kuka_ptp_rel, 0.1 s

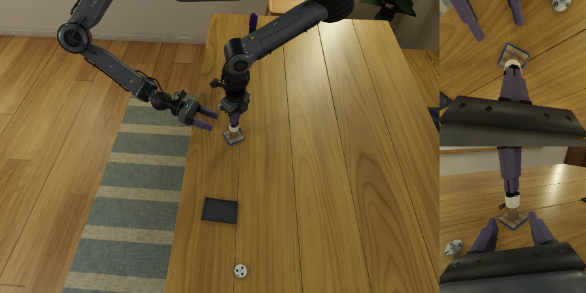R joints 43 45 -107 99 24 13 -143, 386 -7 60, 36 91 -20, 93 -34 14, 60. L joints 93 17 -119 103 -62 -3 -145, 418 73 99, 0 0 -100, -65 76 0, 2. Torso joints 753. Base. Camera 1116 -11 918, -58 3 -81, 5 100 0

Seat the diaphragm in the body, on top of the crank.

L: PTP_REL {A1 -0.29, A2 0.00, A3 -0.21, A4 -0.33, A5 0.25, A6 -0.17, A7 -0.31}
L: GRIP(6.0)
